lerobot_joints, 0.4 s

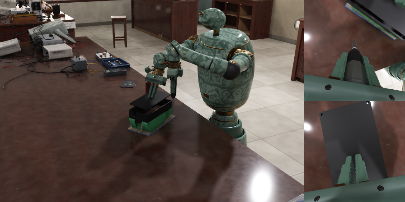R joints 87 -10 -62 66 82 -113 69, 604 113 171, 37 15 -92, 52 -85 7, 7. L joints 108 46 -77 90 145 -136 57, 551 269 252, 0 0 -100, -65 -76 0, 29. Torso joints 230. Base. Camera 1333 1692 843, -39 -84 -37, -91 42 -1
{"right_j1.pos": 87.0, "right_j2.pos": -9.9, "right_j3.pos": -62.1, "right_j4.pos": 66.0, "right_j5.pos": 82.2, "right_j6.pos": -112.8, "right_j7.pos": 68.7, "right_grip.pos": 6, "left_j1.pos": 107.9, "left_j2.pos": 45.6, "left_j3.pos": -76.6, "left_j4.pos": 90.1, "left_j5.pos": 145.0, "left_j6.pos": -136.2, "left_j7.pos": 56.5, "left_grip.pos": 26, "t1.pos": 229.7, "forward.pos": 0.0, "left.pos": 0.0, "turn_left.pos": 0.0}

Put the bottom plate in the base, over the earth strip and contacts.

{"right_j1.pos": 84.4, "right_j2.pos": -9.4, "right_j3.pos": -63.4, "right_j4.pos": 66.2, "right_j5.pos": 79.0, "right_j6.pos": -109.6, "right_j7.pos": 67.1, "right_grip.pos": 0, "left_j1.pos": 108.0, "left_j2.pos": 45.6, "left_j3.pos": -76.7, "left_j4.pos": 90.0, "left_j5.pos": 145.2, "left_j6.pos": -136.2, "left_j7.pos": 56.6, "left_grip.pos": 17, "t1.pos": 229.9, "forward.pos": 0.0, "left.pos": 0.0, "turn_left.pos": 0.0}
